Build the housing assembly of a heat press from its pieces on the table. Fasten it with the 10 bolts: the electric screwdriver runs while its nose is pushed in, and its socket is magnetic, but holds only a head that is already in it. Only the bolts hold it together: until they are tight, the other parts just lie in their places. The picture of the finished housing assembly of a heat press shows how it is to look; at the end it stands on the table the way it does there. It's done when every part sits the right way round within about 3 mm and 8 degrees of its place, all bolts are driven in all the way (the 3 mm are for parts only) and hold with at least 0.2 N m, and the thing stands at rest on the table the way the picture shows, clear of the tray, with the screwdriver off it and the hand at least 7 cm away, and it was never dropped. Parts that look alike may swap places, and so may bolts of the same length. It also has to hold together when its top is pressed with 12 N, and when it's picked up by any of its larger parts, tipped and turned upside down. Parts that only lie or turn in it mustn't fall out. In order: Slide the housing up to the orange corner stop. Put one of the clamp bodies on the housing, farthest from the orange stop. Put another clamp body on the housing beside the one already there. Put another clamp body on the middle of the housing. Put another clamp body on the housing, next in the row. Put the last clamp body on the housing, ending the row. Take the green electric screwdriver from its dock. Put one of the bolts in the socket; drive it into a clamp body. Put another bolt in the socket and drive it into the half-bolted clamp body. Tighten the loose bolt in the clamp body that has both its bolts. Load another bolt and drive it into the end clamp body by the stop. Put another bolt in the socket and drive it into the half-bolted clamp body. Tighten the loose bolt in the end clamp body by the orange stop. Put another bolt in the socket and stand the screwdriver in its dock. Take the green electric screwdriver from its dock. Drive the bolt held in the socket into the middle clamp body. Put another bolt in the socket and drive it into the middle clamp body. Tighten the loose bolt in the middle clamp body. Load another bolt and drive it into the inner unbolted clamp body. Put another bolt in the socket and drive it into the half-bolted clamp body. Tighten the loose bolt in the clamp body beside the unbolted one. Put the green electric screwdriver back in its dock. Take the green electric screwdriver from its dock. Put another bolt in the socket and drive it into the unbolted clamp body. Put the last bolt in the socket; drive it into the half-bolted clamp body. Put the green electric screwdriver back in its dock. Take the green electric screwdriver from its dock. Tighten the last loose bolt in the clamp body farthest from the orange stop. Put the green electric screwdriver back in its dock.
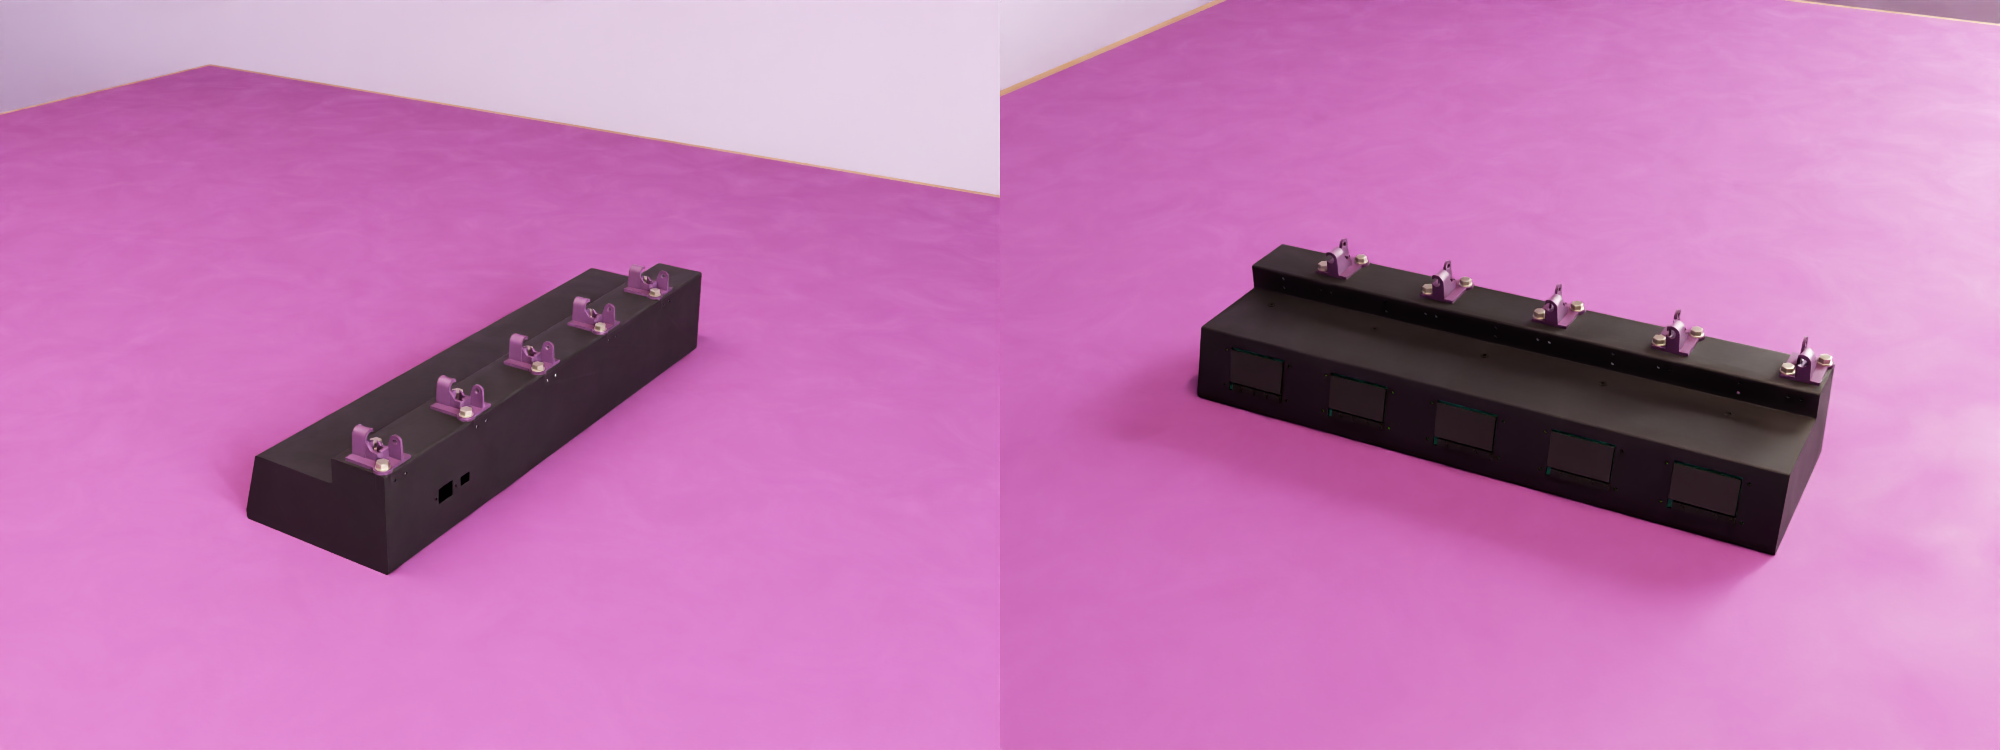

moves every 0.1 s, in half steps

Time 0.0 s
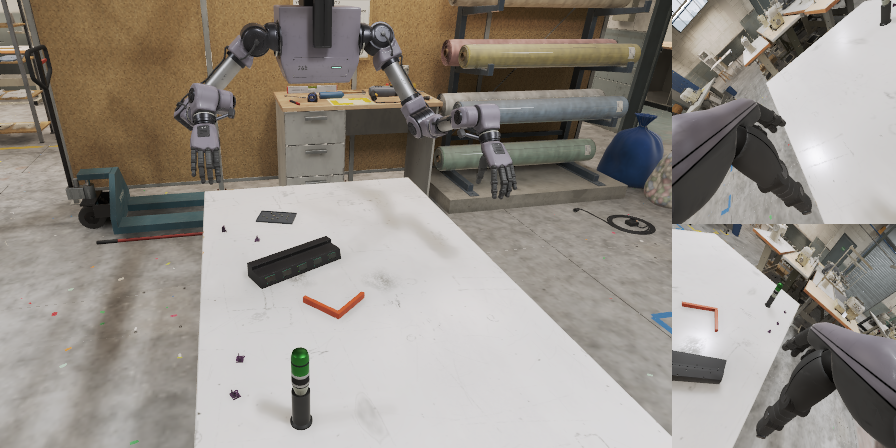C527 R415625572500600500523500403096t515488623i526605624m505606625r484606622l460602603e374606664 L622639584500600500477500597096t515512623i526395624m505394625r484394622l460398603e584614677

hold
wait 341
R500506506 L496494502500502500500
R501516514 L492488506500504500500
R501530525 L486478512500508500500
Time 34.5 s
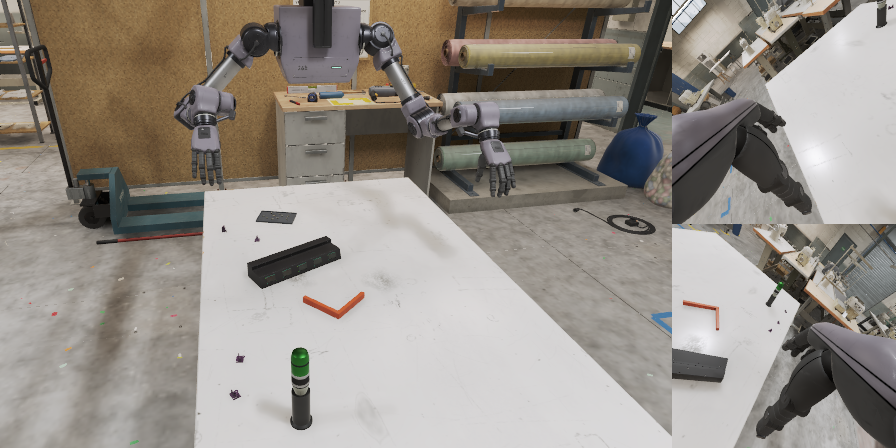C527 R415628574500600500523500403096t515488623i526605624m505606625r484606622l460602603e374606666 L620637585500600500479500598096t515512623i526395624m505394625r484394622l460398603e584614678

R502544540 L478466515500514500500
R501558550500502500500 L470454519500516500500
R500564557 L464450522500518500500
R500566557 L463448520501518501500
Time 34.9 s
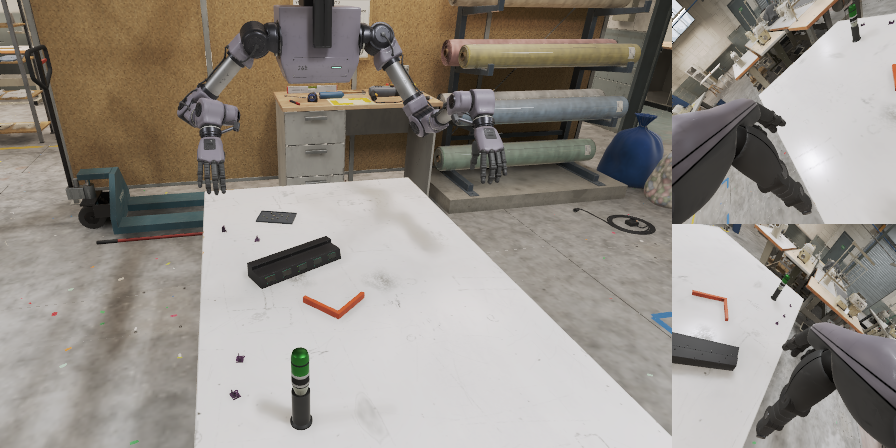C527 R415640584500600500522500402096t515488623i526605624m505606625r484606622l460602603e373607678 L614627589501600500492500600096t515512623i526395624m505394625r484394622l460398603e587613681

R500570559500502500500 L464444519501520501500
R497570560 L464444519501520501500
R495568560 L466444520500520500500
R493564556 L463448520500520500500
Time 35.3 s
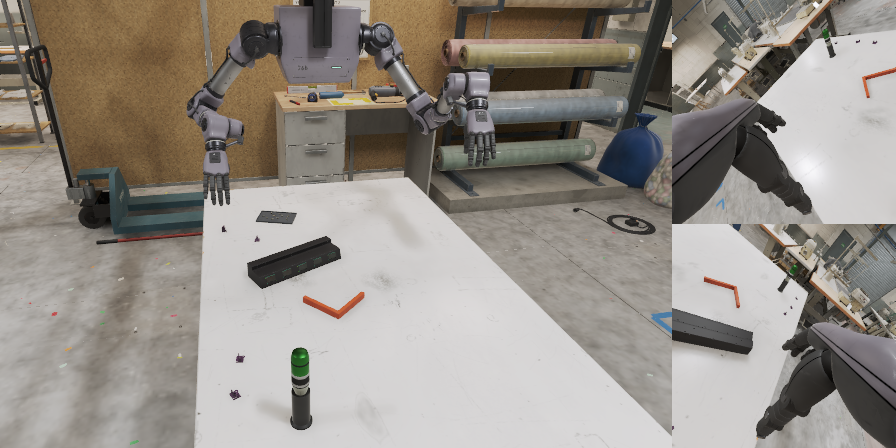C527 R414655597500600500521500402096t515488623i526605624m505606625r484606622l460602603e376609694 L606615593501600500506500600096t515512623i526395624m505394625r484394622l460398603e591611683

R496566555500502500500 L464446522501518501500
R500570557 L466444523501518501500
R500570559 L467446522500520503500
R499566555 L468448520500518503500
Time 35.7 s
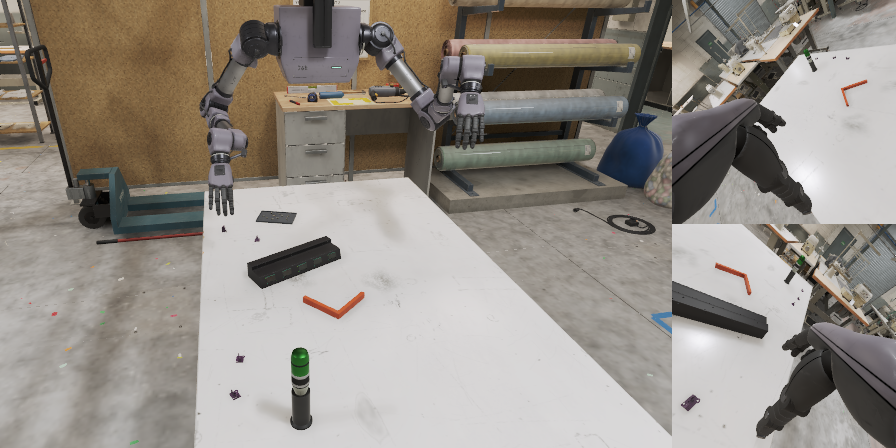C527 R414670610500600500520500402096t515488623i526605624m505606625r484606622l460602603e384611709 L598604598500600500521500598096t515512623i526395624m505394625r484394622l460398603e595607683

R500556548500502500500 L471454520501516501500
R500542535 L475464515501514501500
R503528524 L485474511500508500500
R502514513 L493486505500504500500
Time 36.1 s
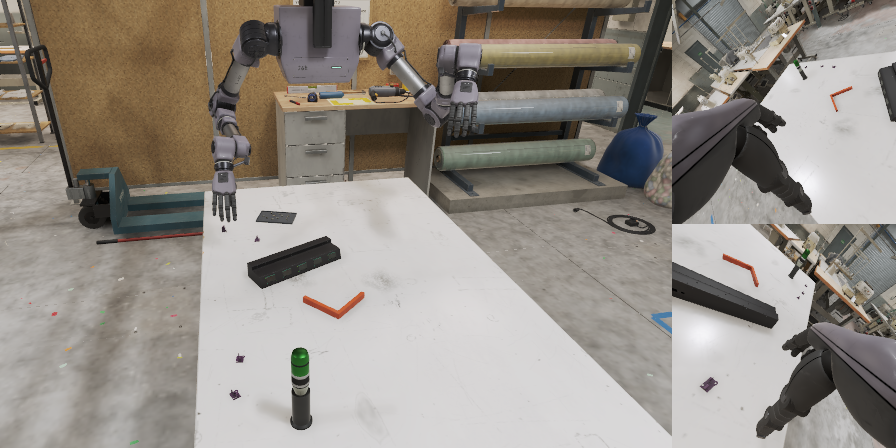C527 R414678617500600500519500402096t515488623i526605624m505606625r484606622l460602603e391611717 L594597601501600500528500596096t515512623i526395624m505394625r484394622l460398603e599604682

hold
R499502501 L499500499
hold
hold
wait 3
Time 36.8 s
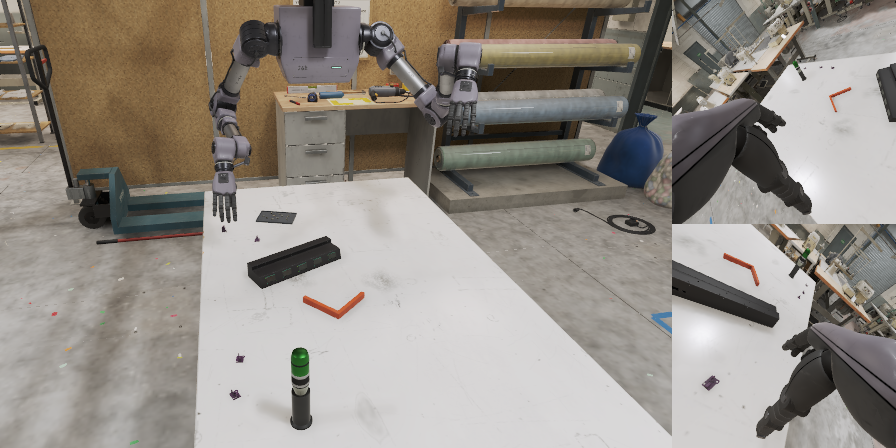C527 R414678617500600500519500402096t515488623i526605624m505606625r484606622l460602603e391611718 L594596601500600500529500596096t515512623i526395624m505394625r484394622l460398603e599604682

B502500507
B505501520
B509502536
B512503549
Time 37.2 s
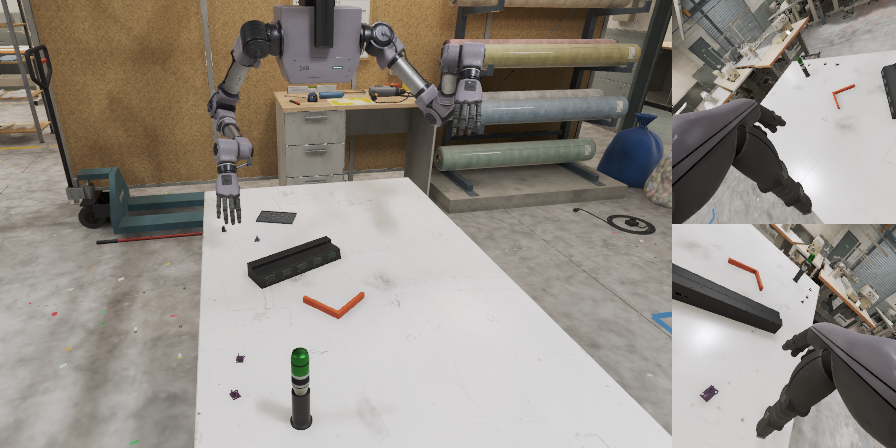C527 R420678612500600500525500403096t515488623i526605624m505606625r484606622l460602603e391611711 L600596605500600500524500597096t515512623i526395624m505394625r484394622l460398603e601604687

B515504560
B517504566
B518504570
B518505572
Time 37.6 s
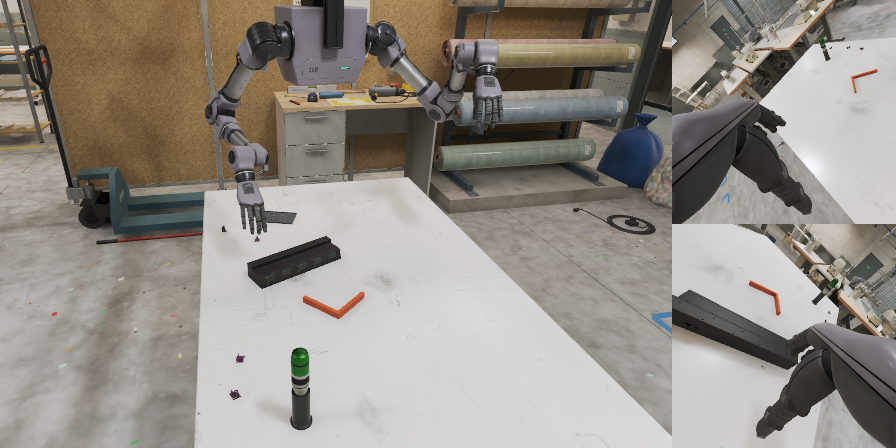C527 R443678594500600500543500410096t515488623i526605624m505606625r484606622l460602603e395611686 L620596623500600500504500600096t515512623i526395624m505394625r484394622l460398603e606604703

B517505567
B515504559
B512503550
B509502537
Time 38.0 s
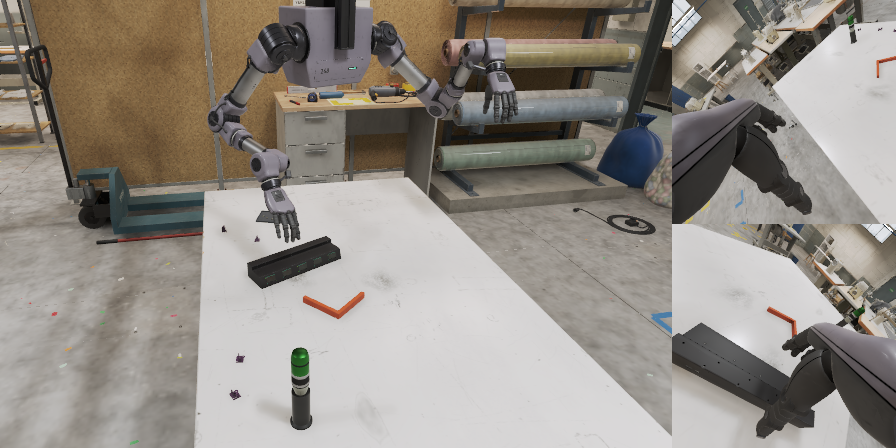C527 R467678582500600500559500419096t515488623i526605624m505606625r484606622l460602603e404611664 L636596643500600500486500599096t515512623i526395624m505394625r484394622l460398603e607604720

B505501521
hold
hold
hold
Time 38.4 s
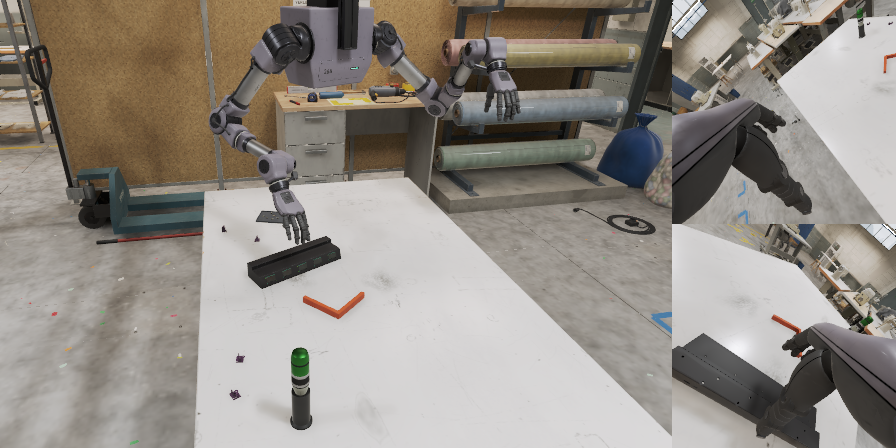C527 R472678581500600500562500421096t515488623i526605624m505606625r484606622l460602603e405611660 L639596648500600500482500598096t515512623i526395624m505394625r484394622l460398603e607604723

hold
hold
hold
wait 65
R500502500
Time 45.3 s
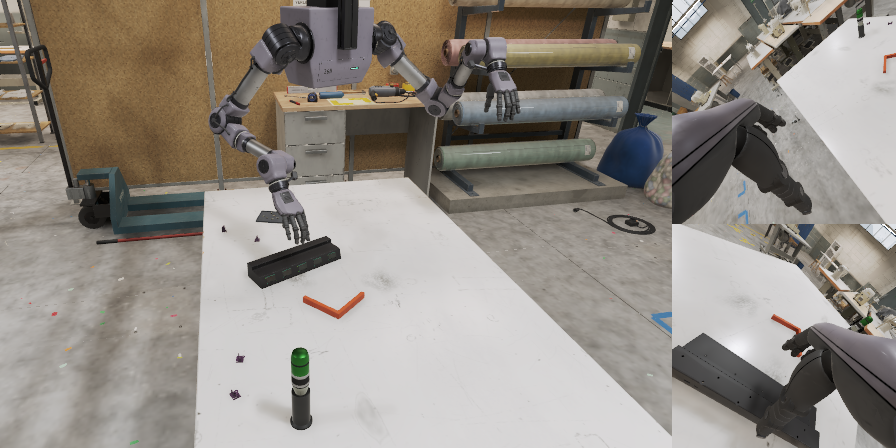C527 R472678581500600500562500421096t515488623i526605624m505606625r484606622l460602603e405611660 L639596648500600500482500598096t515512623i526395624m505394625r484394622l460398603e607604722

R503510500
R504520501
R503532500
R501542499500502500500
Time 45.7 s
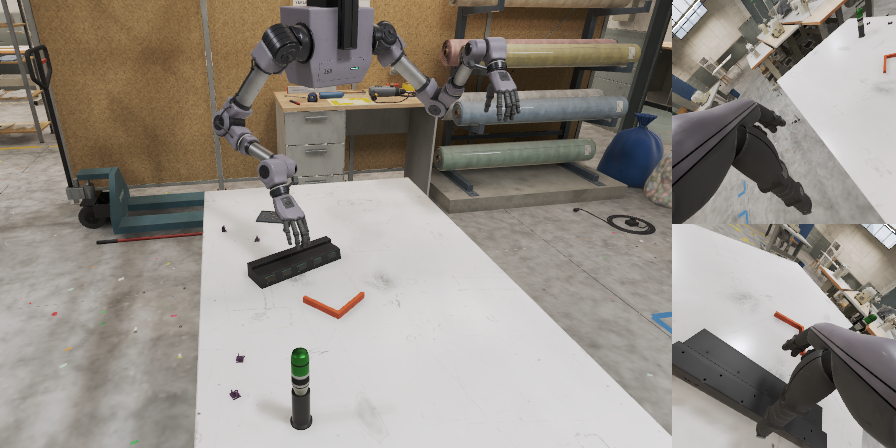C527 R472684581500600500562500421096t515488623i526605624m505606625r484606622l460602603e408613661 L639596648500600500482500598096t515512623i526395624m505394625r484394622l460398603e607604722

R503546497
R504540498
R503528500
R500516500
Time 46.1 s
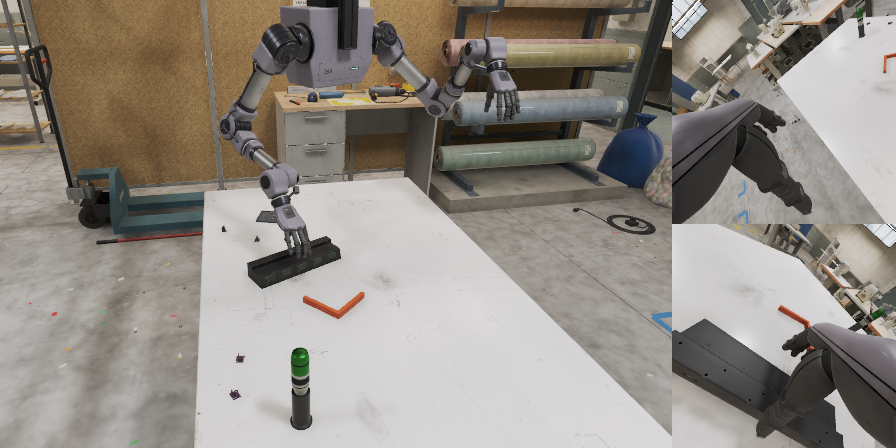C527 R473692581500600500561500421096t515488623i526605624m505606625r484606622l460602603e414617662 L639596648500600500482500598096t515512623i526395624m505394625r484394622l460398603e607604722

hold
hold
R500500500
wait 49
R500504500
R500506500
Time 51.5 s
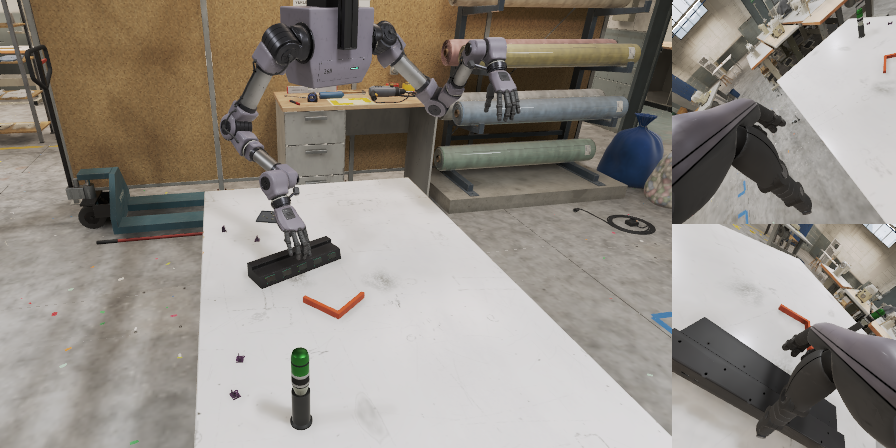C527 R473692581500600500561500421096t515488623i526605624m505606625r484606622l460602603e414617662 L639596648500600500482500598096t515512623i526395624m505394625r484394622l460398603e607604722

R500508500
R500510500
R500512500
R500512500
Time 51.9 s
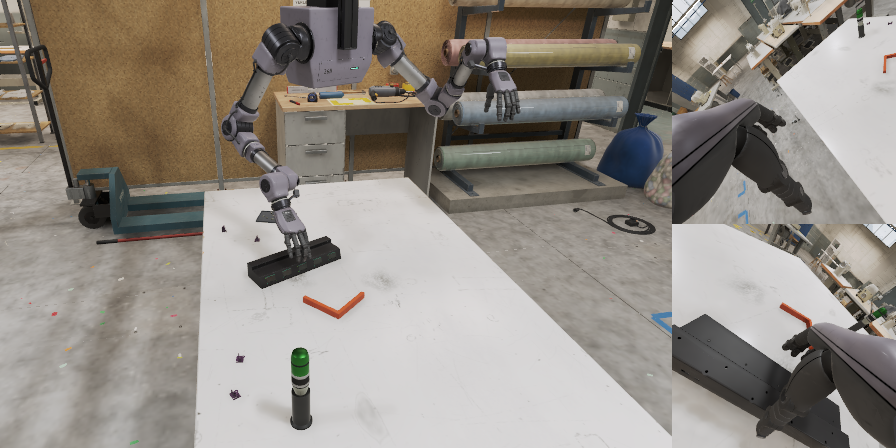C527 R473694581500600500561500421096t515488623i526605624m505606625r484606622l460602603e415618662 L639596648500600500482500598096t515512623i526395624m505394625r484394622l460398603e607604722

R500512500
R500512500
R499514501
R499514501
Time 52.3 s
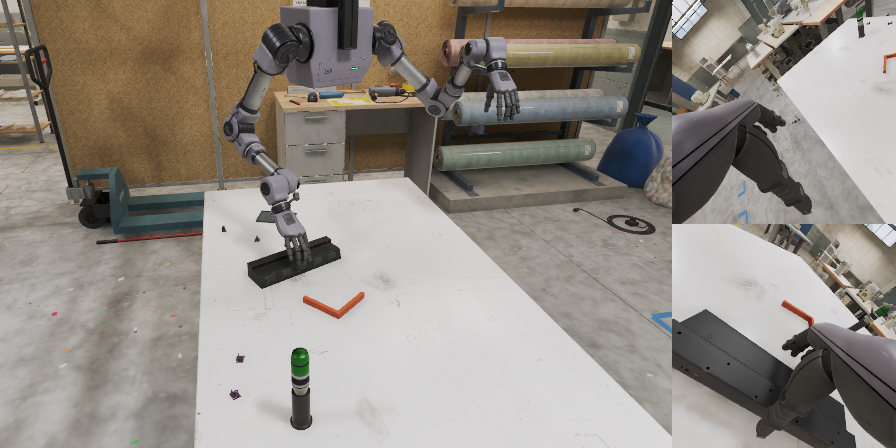C527 R473697581500600500561500421096t515488623i526605624m505606625r484606622l460602603e417618662 L639596648500600500482500598096t515512623i526395624m505394625r484394622l460398603e607604722

R500510500
R501510499
R503512500
R501512501
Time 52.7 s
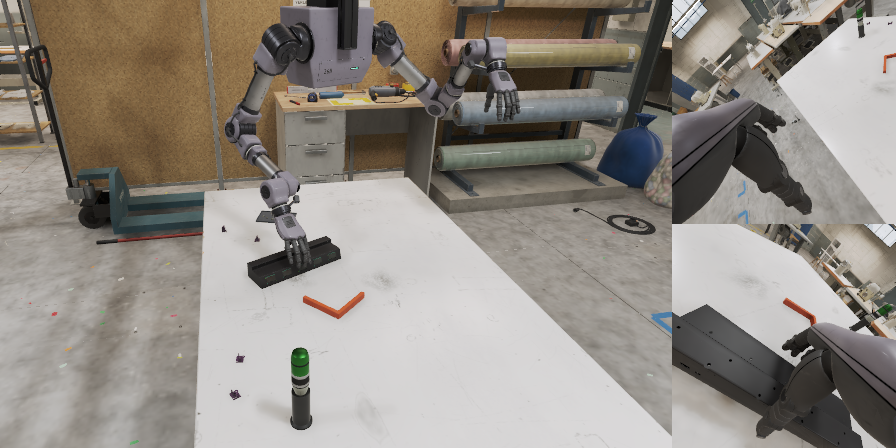C527 R473700581500600500561500421096t515488623i526605624m505606625r484606622l460602603e418619662 L639596648500600500482500598096t515512623i526395624m505394625r484394622l460398603e607604722

R499512501
R499512501
R500510500
R500508500
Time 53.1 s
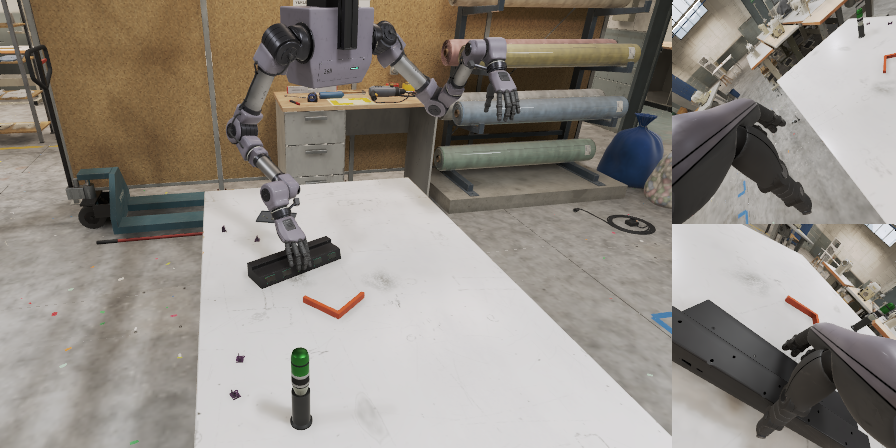C527 R473702581500600500561500421096t515488623i526605624m505606625r484606622l460602603e419620662 L639596648500600500482500598096t515512623i526395624m505394625r484394622l460398603e607604722

hold
R500502500
hold
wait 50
Rt500503501i500497501m500497500r500497500l500498501
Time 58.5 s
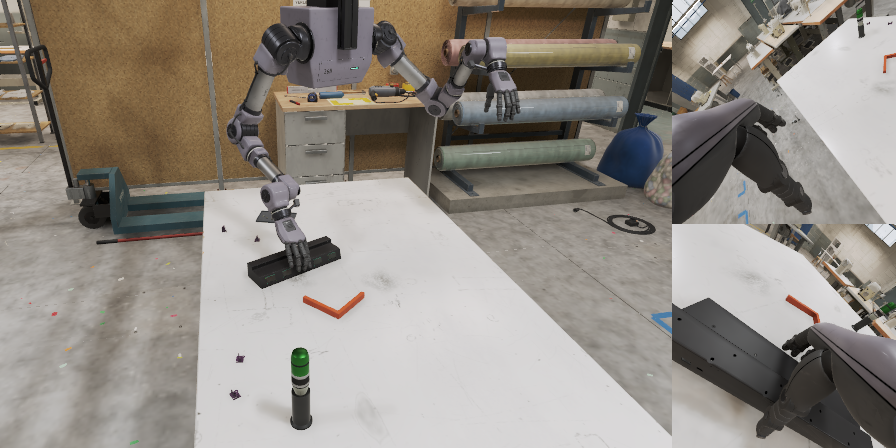C527 R473703581500600500561500421096t515488623i526605624m505606625r484606622l460602603e420620662 L639596648500600500482500598096t515512623i526395624m505394625r484394622l460398603e607604722

Rt500506501i499494501m500493500r501494500l501495502
Rt500509501i499491501m500490500r501491500l501493503
Rt500510500i499490500m500490500r501490500l501494503
Rt500510500i499490500m500490500r501489500l501495503
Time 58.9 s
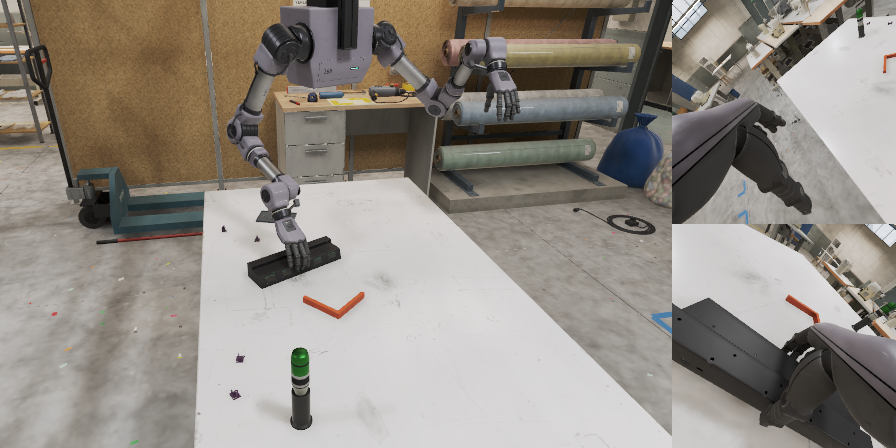C527 R473703581500600500561500421082t515499624i525595625m505596625r485595622l462595607e420620662 L639596648500600500482500598096t515512623i526395624m505394625r484394622l460398603e607604722

Rt500511500i500501500m500489500r501489500l501493503
Rt500506501i500498501m500499500r500499500l501495502
Rt500519501i499491501m500497500r500499500
Rt501532499i499484501m500493500r500497500
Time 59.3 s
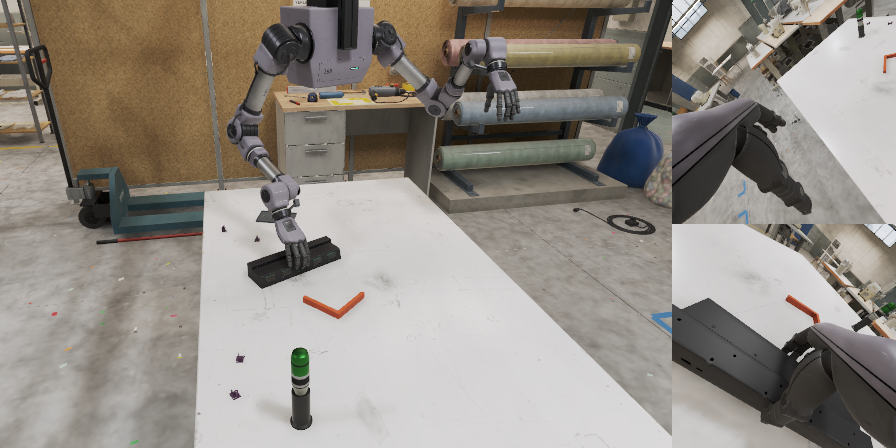C527 R473703581500600500561500421079t515501624i525594626m505595625r485593622l463589609e420620662 L639596648500600500482500598096t515512623i526395624m505394625r484394622l460398603e607604722

Rt502535498i499483501m500491500
Ri499482500m500489499r500495500
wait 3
Rt502534497m500490500
hold
R501498499
R501496499
R504492498500496500500t502533497r500494501
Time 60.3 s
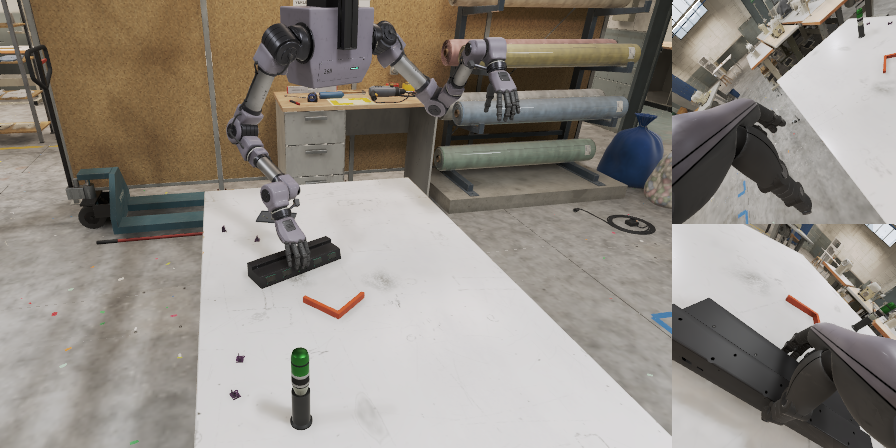C527 R473703581500600500561500421078t515502625i525594625m505595625r485593621l463589609e420620662 L639596648500600500482500598096t515512623i526395624m505394625r484394622l460398603e607604722

R507490498500490500500
R507492498501482499500m500489499
R510492501501474499500r500495500
R511492502500468500500
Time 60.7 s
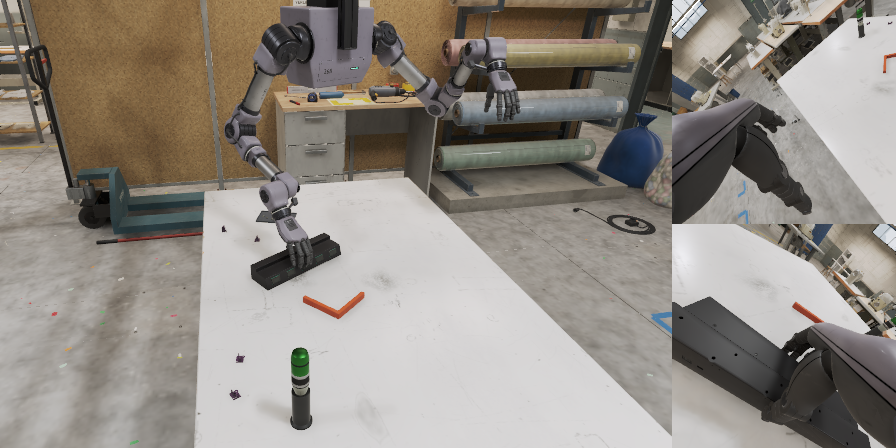C527 R475701581500600500571500429078t515502625i525595625m505595625r485593622l463589609e418619660 L639596648500600500482500598096t515512623i526395624m505394625r484394622l460398603e607604722

R511496502500466500500
R513498501500466500500
R513498501500466500500
R514496502501464499500
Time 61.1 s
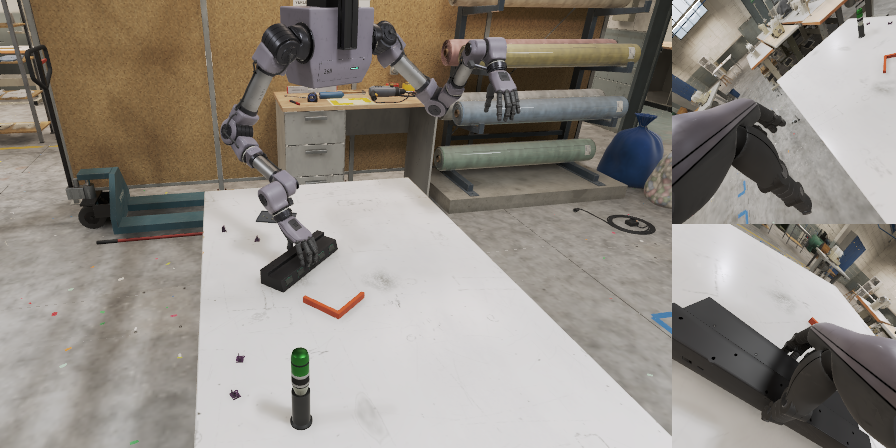C527 R477701582499600500586501450078t515502625i525595625m505595625r485593622l463589609e416619654 L639596648500600500482500598096t515512623i526395624m505394625r484394622l460398603e607604722

R514496502501466499500
R514498502500466500500
R511500502500466500500
R513498501500466500500
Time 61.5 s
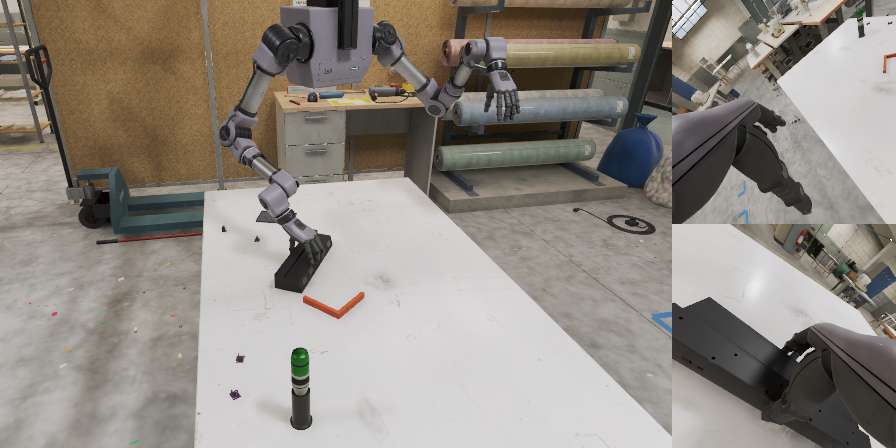C527 R480701582500600500597500474078t515502625i525595625m505595625r485593622l463589609e416620648 L639596648500600500482500598096t515512623i526395624m505394625r484394622l460398603e607604722

R511496499500466500500
R513496501501466499500
R511498502501466499500
R513498504500466500500
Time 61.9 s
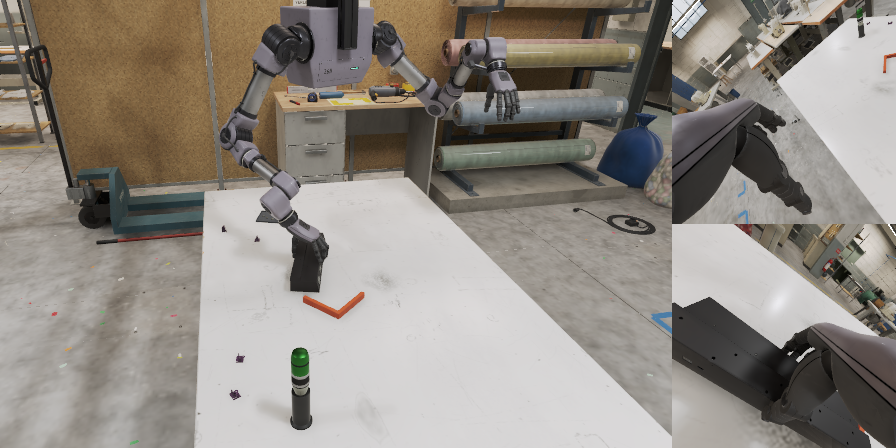C527 R483701583500600500600500500077t515502625i525595625m505595625r485593622l463589609e418621642 L639596648500600500482500598096t515512623i526395624m505394625r484394622l460398603e607604722

R514498502500466500500
R513500501501466501500
R513498501501466501500r500495500
R513498501500466500500r500495500
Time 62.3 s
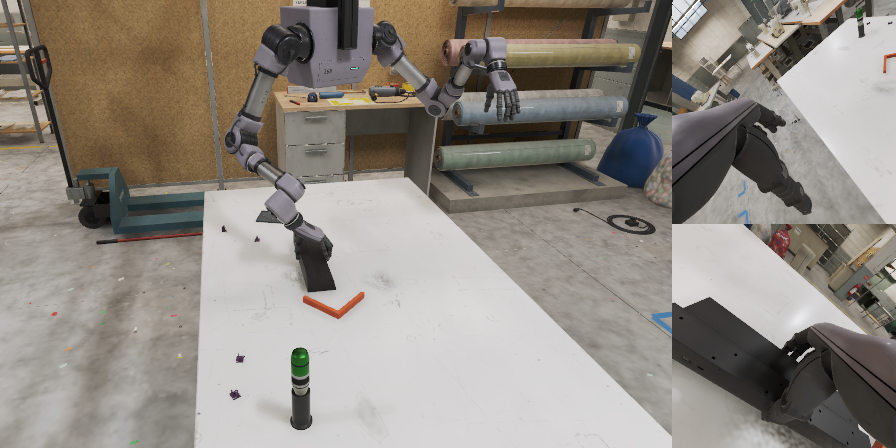C527 R486701583499600500597501525077t515502625i525595625m505595625r485593622l463589609e423623637 L639596648500600500482500598096t515512623i526395624m505394625r484394622l460398603e607604722

R514498499501466499500
R514498499501466499500
R514498499500466500500
R513498501500466500500
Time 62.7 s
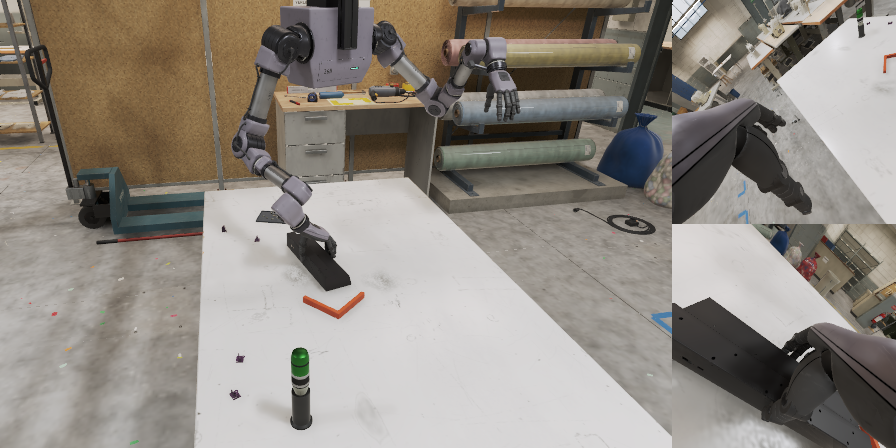C527 R489701583500600500587500550077t515502625i525595625m505595625r485593622l463589609e431625633 L639596648500600500482500598096t515512623i526395624m505394625r484394622l460398603e607604722

R513498501500466500500
R513496498500466500500
R514498499501466501500
R511498494501470501500
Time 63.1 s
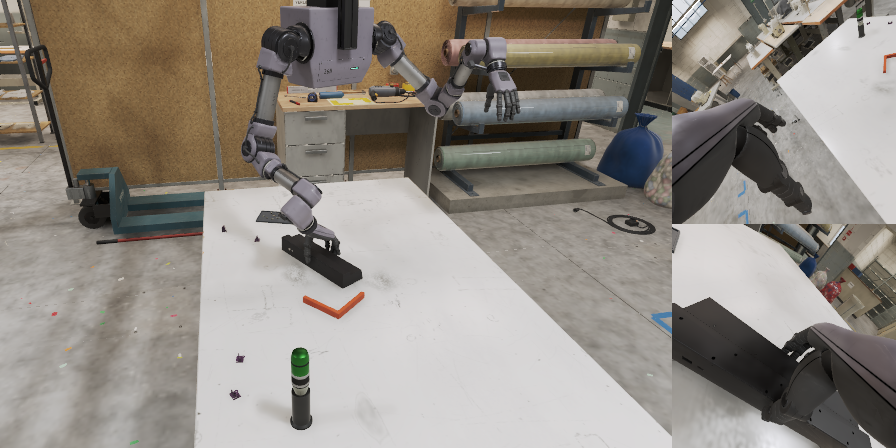C527 R491701583500600500571500570077t515502625i525595625m505595625r485593622l463589609e439627630 L639596648500600500482500598096t515512623i526395624m505394625r484394622l460398603e607604722

R505498486500476500500
R494496471500482500500t503532497
R486496455500490500500
R480496444500496500500
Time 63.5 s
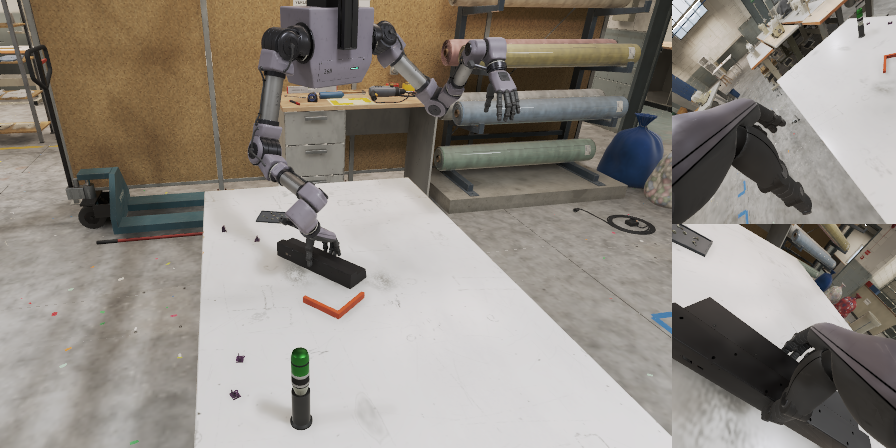C527 R491701578500600500560500580077t516502625i525595625m505595625r485593622l463589609e445626623 L639596648500600500482500598096t515512623i526395624m505394625r484394622l460398603e607604722

R474496439t502532497
R471496439r500495500
R471496439
R474498442t501532497
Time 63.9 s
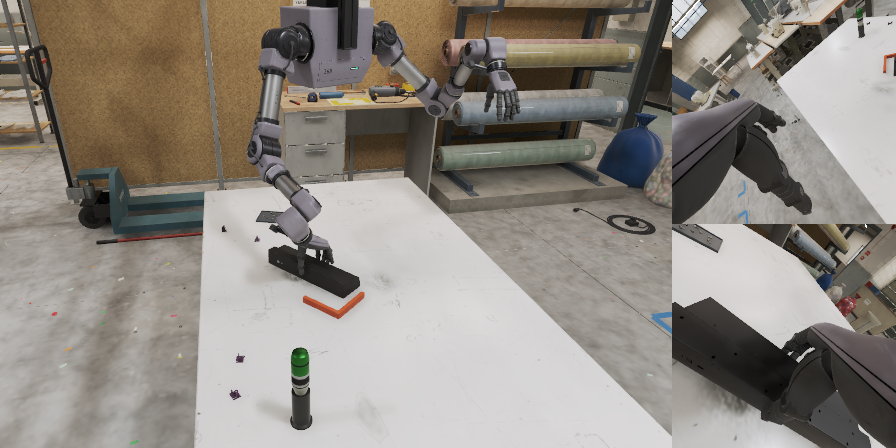C527 R485701565500600500560500580077t516502625i525595625m505595625r485593622l463589609e446622611 L639596648500600500482500598096t515512623i526395624m505394625r484394622l460398603e607604722

R477498445
R479500452
R485500465
R492500479r500494500
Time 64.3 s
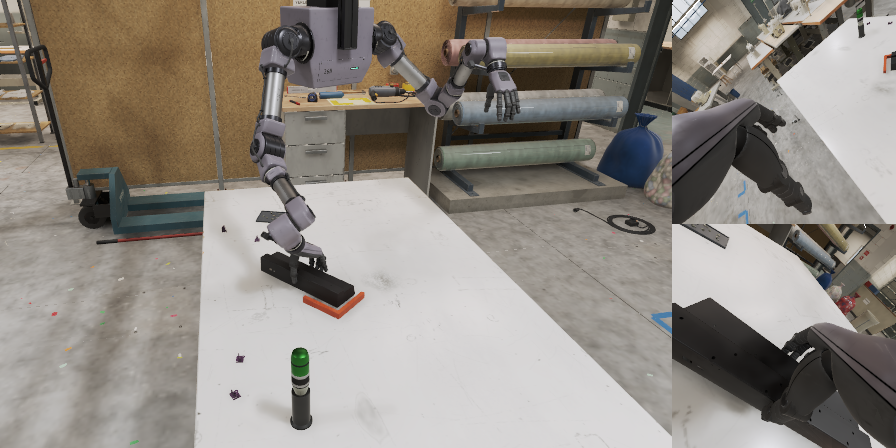C527 R481701555500600500560500580077t515502625i525594625m505595625r485593622l463589609e451618602 L639596648500600500482500598096t515512623i526395624m505394625r484394622l460398603e607604722

hold
R499500499
Ri499481501
Ri499481501
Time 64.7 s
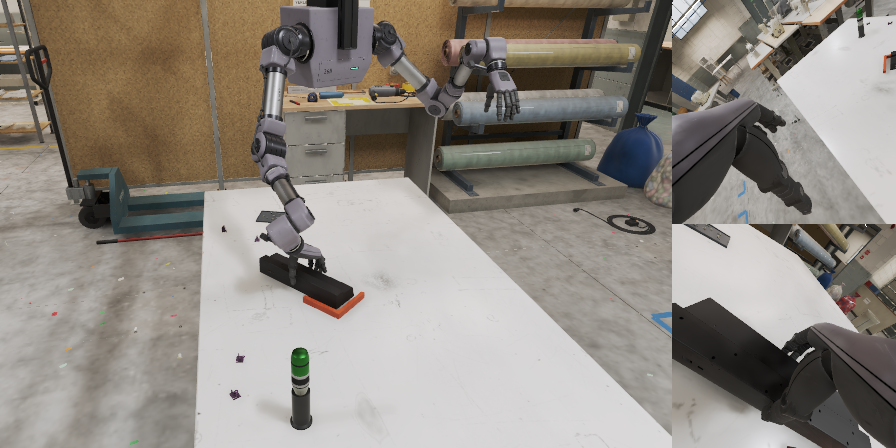C527 R480701554500600500560500580077t515502625i525594625m505595625r485593621l463589609e451617601 L639596648500600500482500598096t515512623i526395624m505394625r484394622l460398603e607604722

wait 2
Ri499481500
R500498497i499481500
R497500494i499481500
R494500492
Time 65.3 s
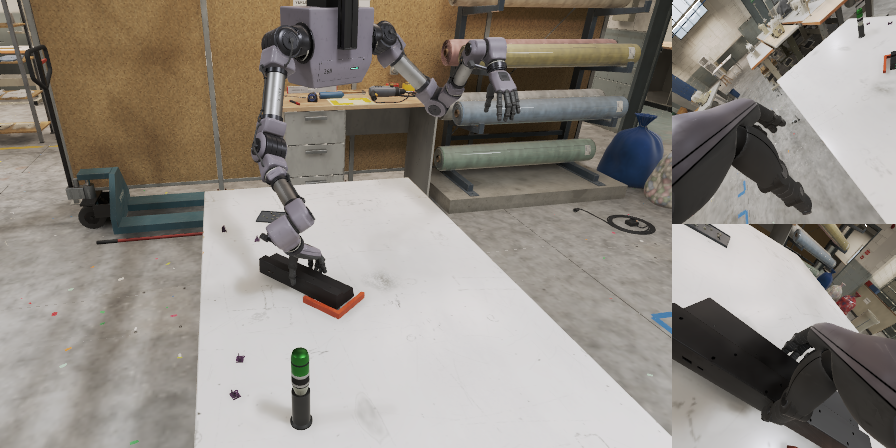C527 R480701553500600500560500580077t515502624i525594625m505594625r485593621l463589609e452617601 L639596648500600500482500598096t515512623i526395624m505394625r484394622l460398603e607604722

R492500490i499482501
R494498489i499482501
R494498489i499482501
R494498489
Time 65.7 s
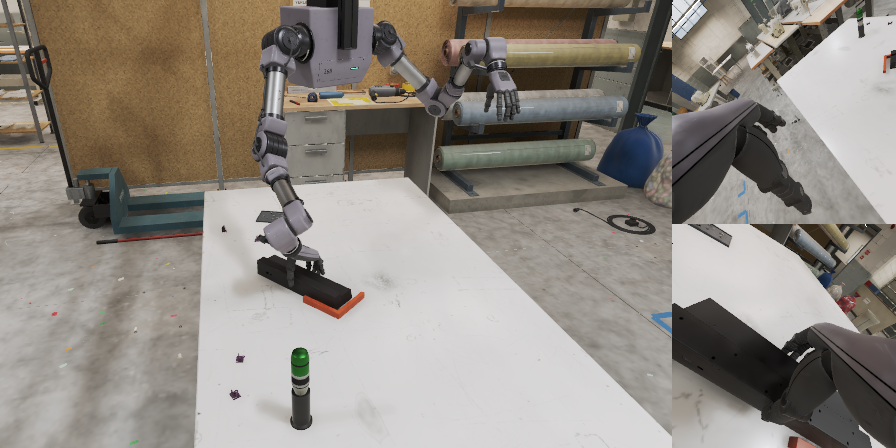C527 R478702551500600500560500580077t515502625i525594626m505595625r485593621l463589609e453616598 L639596648500600500482500598096t515512623i526395624m505394625r484394622l460398603e607604722

R495498490i499481500
R494500492i499481500
R494500492i499481500
R494498489i499482501r500494501
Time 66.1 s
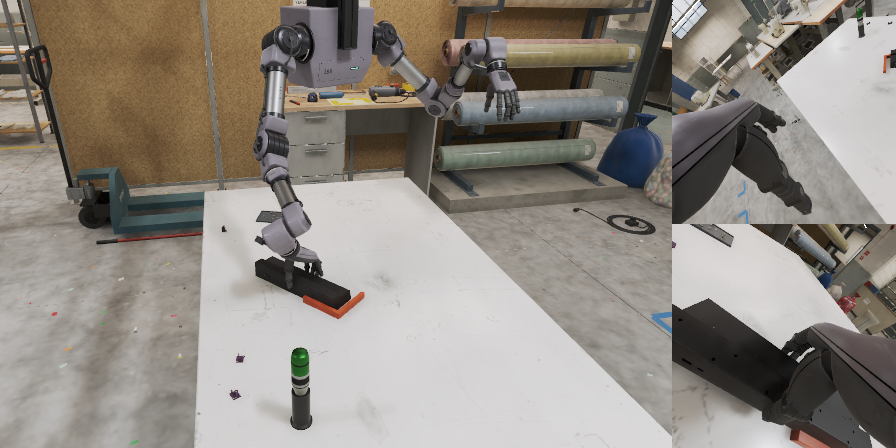C527 R477702550500600500560500580077t514502624i525594625m505595625r485593621l463589609e454614596 L639596648500600500482500598096t515512623i526395624m505394625r484394622l460398603e607604722

R491496486i499481501r500494501
R500496497t504531498i499481501r500494501
Rm500487500r500493501
R500498500r500494500
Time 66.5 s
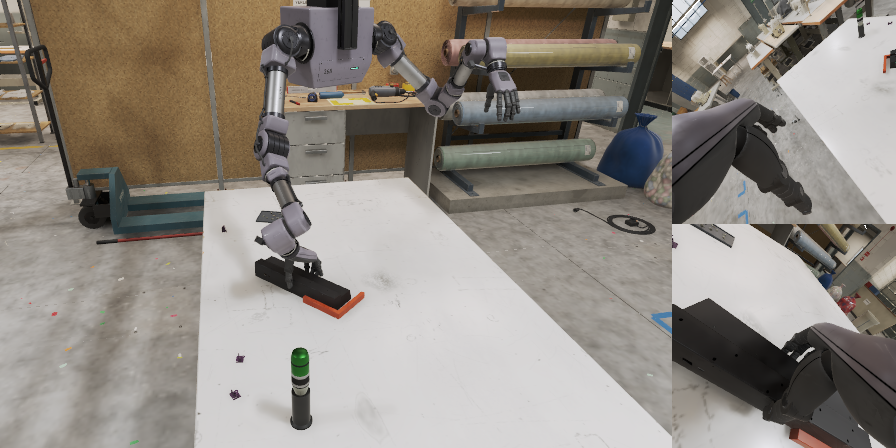C527 R477702550500600500559500580077t514503625i525595626m505595625r485594622l463589609e454614596 L639596648500600500482500598096t515512623i526395624m505394625r484394622l460398603e607604722

Ri499480500r500495500
Ri499481500r500495500
Ri499481500r500494500
Rt504532497m500489499r500494500
Rr500494501
Rt505532497r500494501
Rr500494501
R499500499r499495500
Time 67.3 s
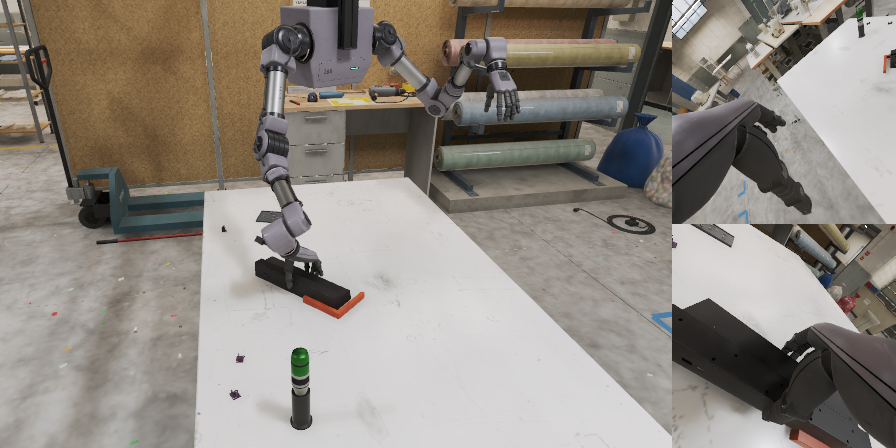C527 R477702550500600500559500580077t515503625i525594625m505595625r485593622l463589609e454614596 L639596648500600500482500598096t515512623i526395624m505394625r484394622l460398603e607604722

Rr499495500
R499502499r499495500
Rr500495500
Rr500494500
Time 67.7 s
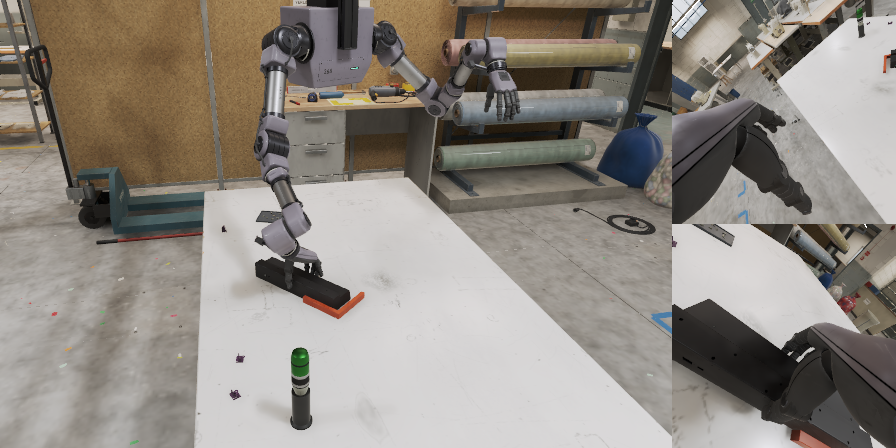C527 R477702550500600500559500580077t516503625i525595625m505595625r485593622l463589609e454614596 L639596648500600500482500598096t515512623i526395624m505394625r484394622l460398603e607604722

R498500496t502517500i499489501m500494500r500497500
Rt500502500i500499500m500499500r500500501
Rt500499500i500501500m500501500r500501500
Rl500501500
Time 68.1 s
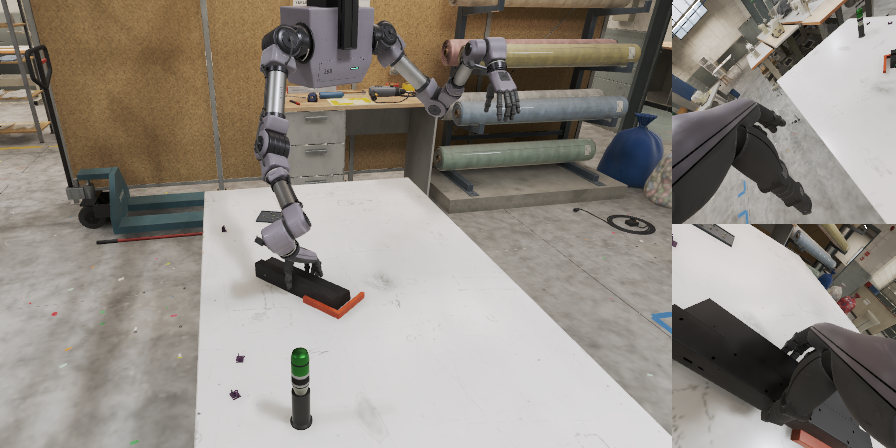C527 R477702550500600500559500580080t515501624i525596625m505597625r485595622l463589609e455614596 L639596648500600500482500598096t515512623i526395624m505394625r484394622l460398603e607604722

Rt500499500i500500501r500501500l500502499
Ri500500501m500501500
Rt500496500i500503500m500504500r500504500l499505498
Rt500491500i501506499m500508500r499506500l498507497
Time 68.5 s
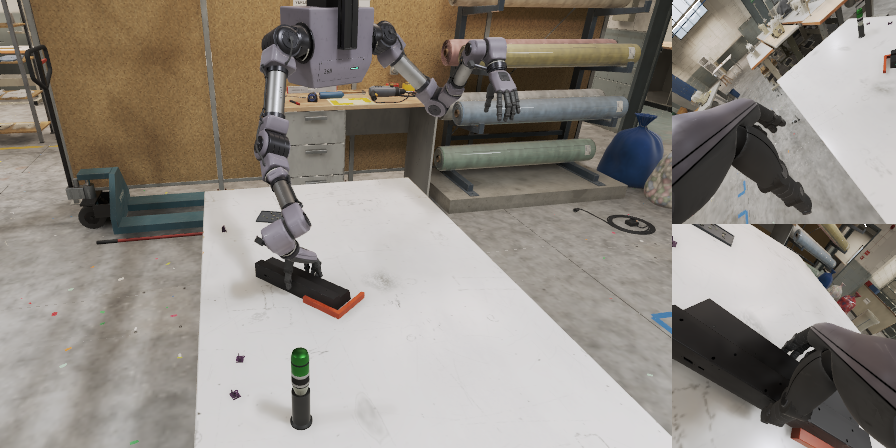C527 R477702550500600500560500580084t515500624i525599626m505599625r485597622l463589609e455614596 L639596648500600500482500598096t515512623i526395624m505394625r484394622l460398603e607604722

Rt500489499i501509498m500509500r499510500l498511495
Rt500492498i501505499m500505500r499507500
Rt500496499
Rl499506497
